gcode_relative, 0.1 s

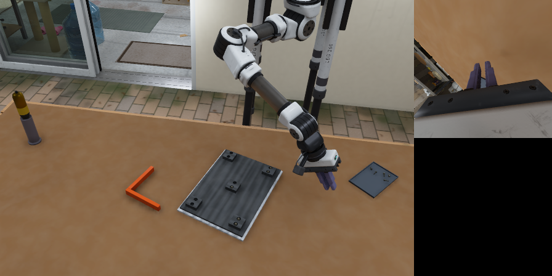R 789 135 831, 12 51 -85, -34 -79 -52, 11. Base. Camera 1622 -109 1671, -76 -13 -64, -17 98 1

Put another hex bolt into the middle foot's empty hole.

G91 G1 X-10.1 Y20.0 Z-2.2 A-2.1 B3.4 C-6.2 S11.0
